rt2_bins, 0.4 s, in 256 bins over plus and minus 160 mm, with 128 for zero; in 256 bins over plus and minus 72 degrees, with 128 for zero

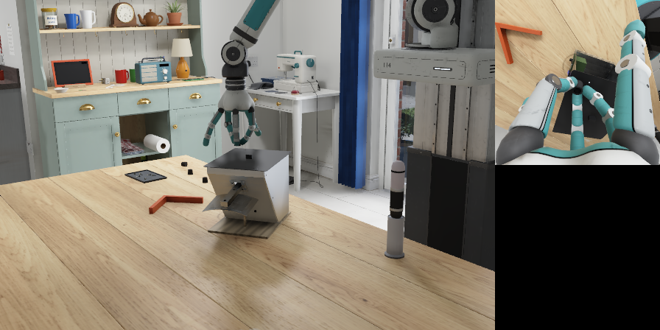R 475 -343 219, 0 0 -100, 0 100 0, 14, tips 0 -14 147, 98 -32 141, 9 12 147, -9 12 147, -89 -29 145. Base. Camera 1404 1085 571, -54 -80 -24, -83 56 -2

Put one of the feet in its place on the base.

0 129 128 119 128 128 128 255 128 128 128 128 128 128 128 128 128 128 128 128 128 128 128 128 128 128
